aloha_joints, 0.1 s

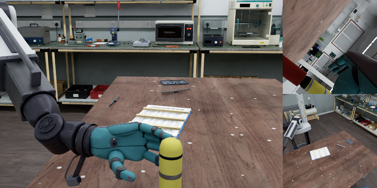R joints 48 68 120 124 -36 140, 626 -516 905, 56 -83 0, 83 56 1, 70, tips 15 5 122, 21 90 123, 4 90 123, -12 91 119, -28 90 103. Torso joints 645. Base. Camera 653 -992 1165, -9 96 -26, 100 9 0
[0.836, 1.186, 0.120, 2.166, -0.630, 2.449, 0.75, 0.015, 0.005, 0.122, 0.021, 0.090, 0.123, 0.004, 0.090, 0.123, -0.012, 0.091, 0.119, -0.028, 0.090, 0.103, 0.645, 0.000, 0.000, 0.000]

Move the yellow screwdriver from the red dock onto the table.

[0.845, 1.204, 0.146, 2.136, -0.626, 2.483, 0.72, 0.015, 0.007, 0.122, 0.021, 0.089, 0.123, 0.003, 0.090, 0.123, -0.012, 0.087, 0.119, -0.028, 0.091, 0.103, 0.645, 0.000, 0.000, 0.000]
